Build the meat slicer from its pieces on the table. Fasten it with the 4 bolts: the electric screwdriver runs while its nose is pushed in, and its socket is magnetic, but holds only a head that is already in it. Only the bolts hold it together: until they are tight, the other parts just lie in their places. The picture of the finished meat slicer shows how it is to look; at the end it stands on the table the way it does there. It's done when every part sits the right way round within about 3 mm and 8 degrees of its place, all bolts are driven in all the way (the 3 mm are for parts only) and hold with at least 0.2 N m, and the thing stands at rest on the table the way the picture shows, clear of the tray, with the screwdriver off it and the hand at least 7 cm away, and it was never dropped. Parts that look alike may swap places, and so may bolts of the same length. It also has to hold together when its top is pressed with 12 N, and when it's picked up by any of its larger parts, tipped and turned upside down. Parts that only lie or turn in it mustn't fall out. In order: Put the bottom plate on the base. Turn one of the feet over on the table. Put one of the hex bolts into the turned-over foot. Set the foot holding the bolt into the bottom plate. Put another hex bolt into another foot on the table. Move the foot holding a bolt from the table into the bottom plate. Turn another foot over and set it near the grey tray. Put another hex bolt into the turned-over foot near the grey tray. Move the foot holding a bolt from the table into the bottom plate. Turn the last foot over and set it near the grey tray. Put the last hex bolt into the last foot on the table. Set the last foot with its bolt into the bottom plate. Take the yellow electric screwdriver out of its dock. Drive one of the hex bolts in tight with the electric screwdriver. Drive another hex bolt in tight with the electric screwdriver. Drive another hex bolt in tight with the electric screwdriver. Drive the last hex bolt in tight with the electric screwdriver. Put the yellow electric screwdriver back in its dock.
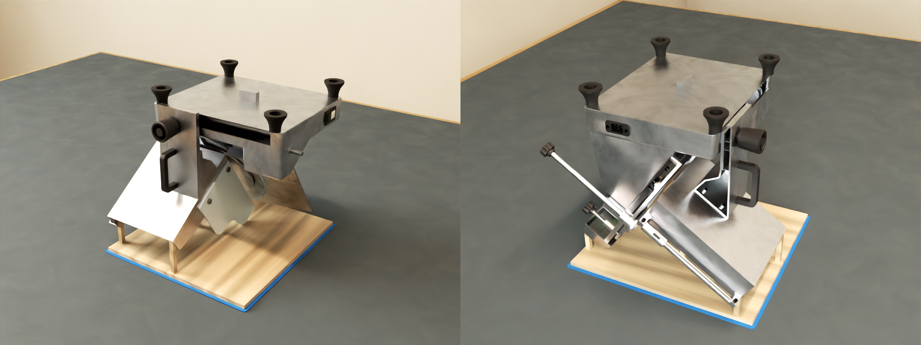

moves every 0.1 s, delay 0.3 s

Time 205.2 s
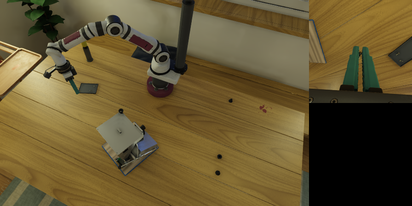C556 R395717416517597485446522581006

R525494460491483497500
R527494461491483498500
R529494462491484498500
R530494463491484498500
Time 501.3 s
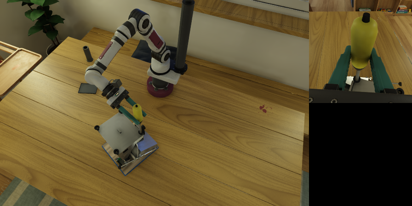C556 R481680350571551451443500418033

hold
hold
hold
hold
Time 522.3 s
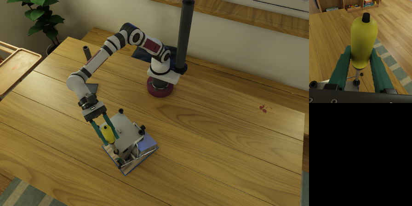C556 R455676326551551431419500441033

R499504502
R499502502
R499502501
hold
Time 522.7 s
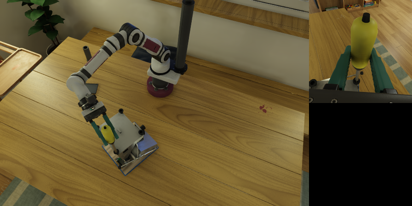C556 R454678327551551430419500441033

hold
hold
hold
hold
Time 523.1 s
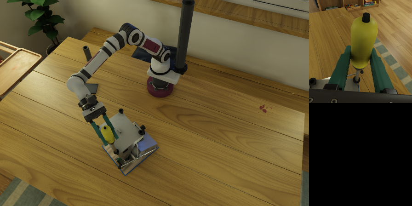C556 R454679327551551431419500441033

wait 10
R500499500500499500500
R501499501500498500500
R501499501500497500500
R500499500500497500500
hold
hold
hold
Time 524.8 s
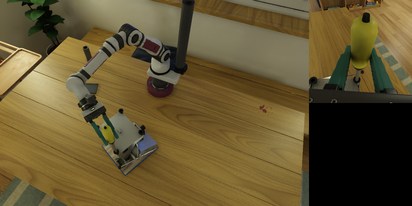C556 R454679327553551432421500439033

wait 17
R500499500500501500500
hold
R500499500500501500500
hold
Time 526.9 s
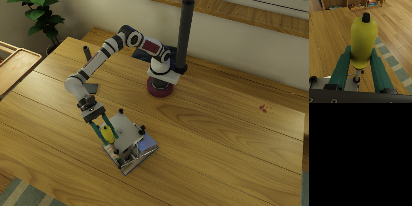C556 R454679327553551433422500438033

hold
hold
hold
hold
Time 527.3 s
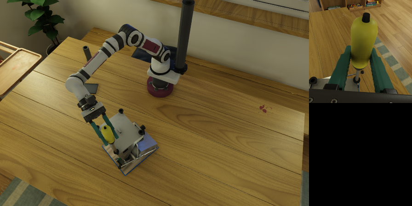C556 R454678327552551432421500439033

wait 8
R500500500
R500502500
R500504501
R500503501
R500502500
hold
hold
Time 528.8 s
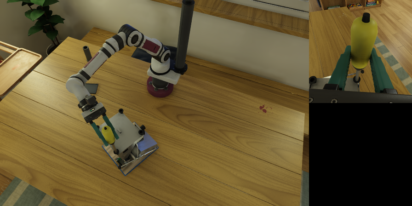C556 R454680327552551432421500439033

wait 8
R500500500
hold
R500501500
hold
hold
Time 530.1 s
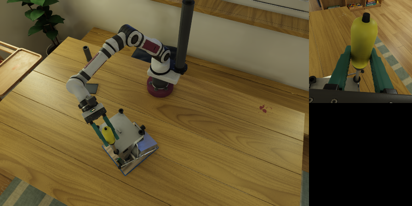C556 R454680327552551432421500439033

hold
hold
hold
hold
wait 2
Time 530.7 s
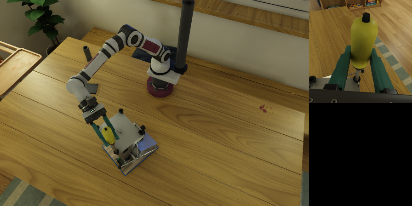C556 R454681327552551432421500439033

hold
hold
R500501500
R500503500
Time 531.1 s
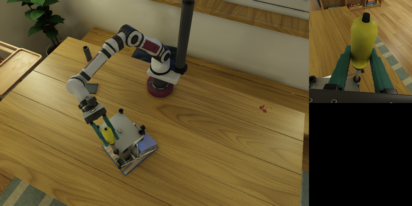C556 R454681327552551432421500439033

R500505500
R500504500
hold
hold
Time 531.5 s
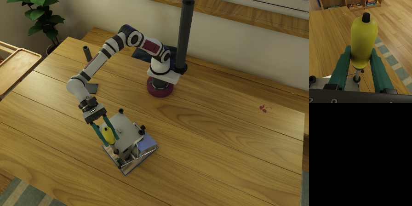C556 R454681327552551432421500439033

hold
R500503499
hold
R501503500
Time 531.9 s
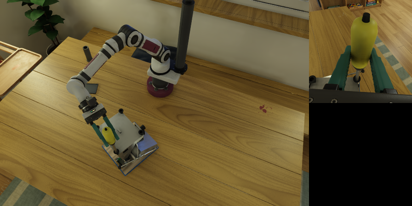C556 R454681327553551432421500439033

hold
R500503499
hold
hold
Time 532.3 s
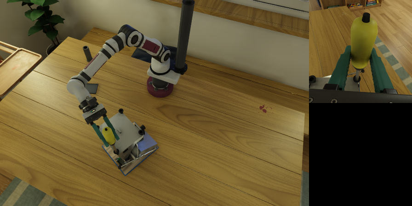C556 R454682327552551432421500439033

R500503500
hold
hold
hold
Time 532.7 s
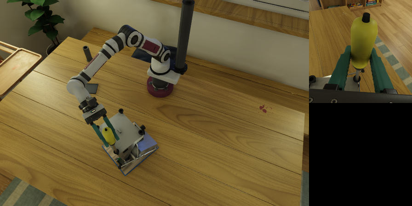C556 R454682327552551432421500439033

hold
R500503499
hold
R500503500
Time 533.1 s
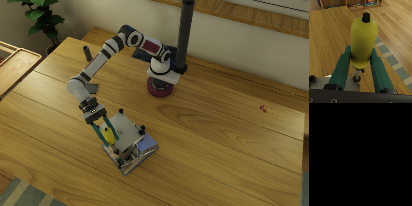C556 R454682327553551432421500439033

R500503500
hold
hold
R500504499
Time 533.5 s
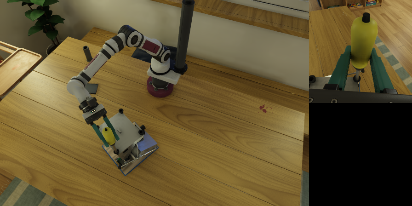C556 R454682327553551432421500439033

hold
hold
R500502500
hold
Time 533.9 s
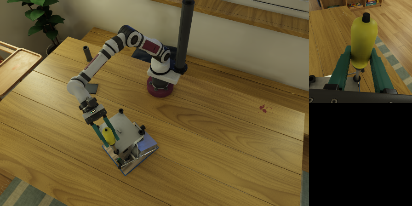C556 R454682327553551432421501439033

R500503500
hold
R500503499
hold
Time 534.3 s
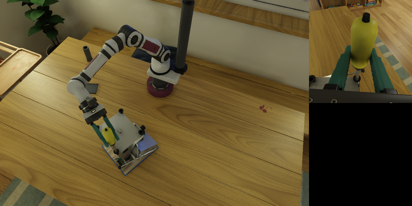C556 R454682327553551432421500439033

hold
R500503500
hold
hold
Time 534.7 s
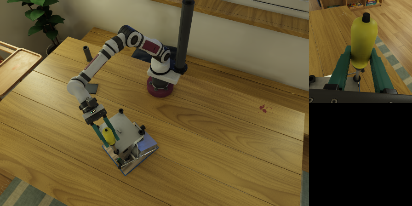C556 R454683327553551432421501439033

R500504499
hold
hold
hold
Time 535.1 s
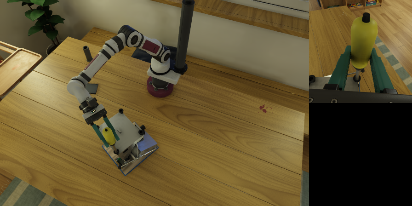C556 R454683327553551432421500439033

hold
hold
R500503500
R500504500
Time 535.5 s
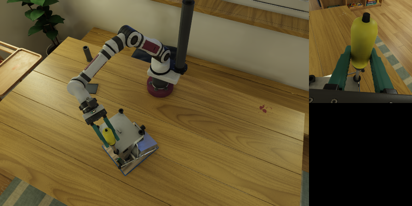C556 R454683327553551432421501439033

hold
R500503499
hold
hold
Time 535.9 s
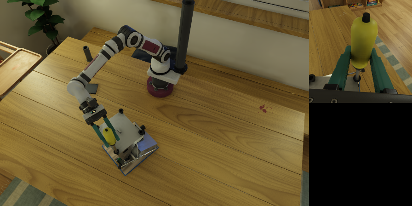C556 R455683327553551433421500438033

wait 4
R500500499
R500494499
R500491499
R500491499
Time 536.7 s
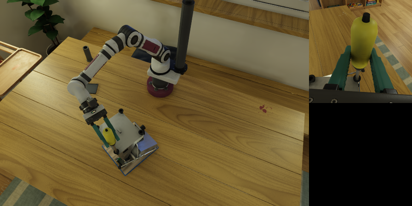C556 R455683327552551432421500439033

R500494500
R500494500499500500500
R500493500
R500493500
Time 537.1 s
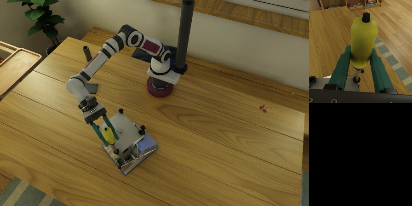C556 R455681327552552432421500439033

R499493500
R499493500
R500495500
R502497498
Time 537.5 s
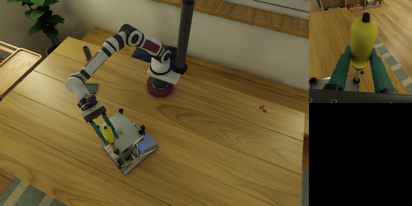C556 R455678327552551432421500439033

R503498497
R502499498
hold
hold
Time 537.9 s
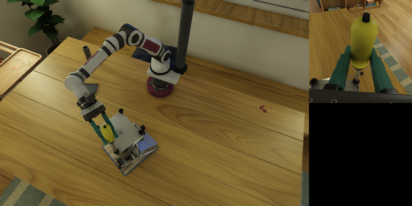C556 R455676327552551432421500439033

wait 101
R499496501
R497492503
R492489507
R486489513500499500500
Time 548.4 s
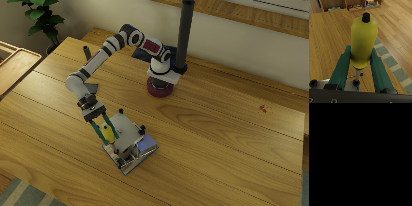C556 R455676326552551432421500439033

R480491519
R475493524500499500500
R472496529
R471499533501499500500
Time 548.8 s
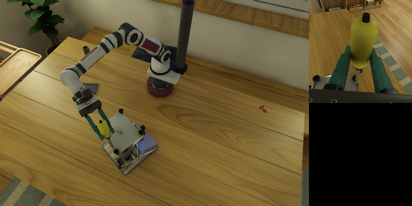C556 R451671330553551432421500438033

R472501533
R475503531
R481506525499500499500
R486509519
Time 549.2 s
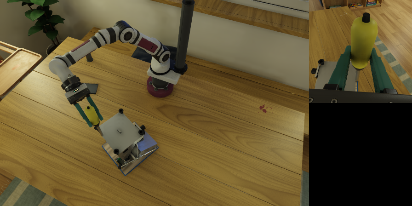C556 R440670342553552433422500438033

R492510512
R496510506
R499507503
hold
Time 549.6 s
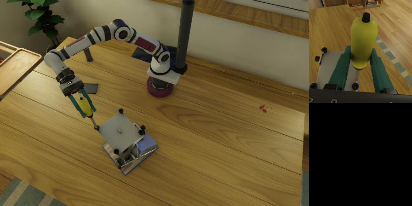C556 R431672353553550432422500438033

hold
hold
hold
hold
hold
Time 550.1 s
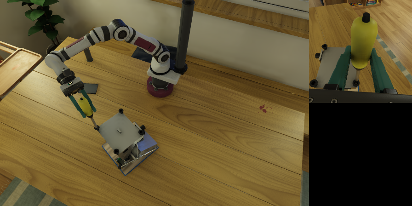C556 R430675354553551432422500438033

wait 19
R499501501
R499503502
R499504502
R499504503
R499504503
R499503502
R499503502
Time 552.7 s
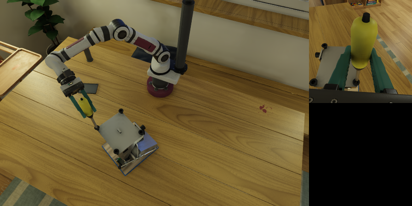C556 R430676355553551432422500438033

hold
R500500501
hold
hold
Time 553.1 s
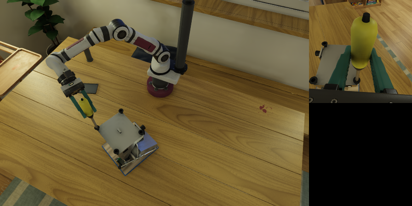C556 R429678356553551432422500438033

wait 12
R500500500500499500500
hold
R500499500500498500500
hold
hold
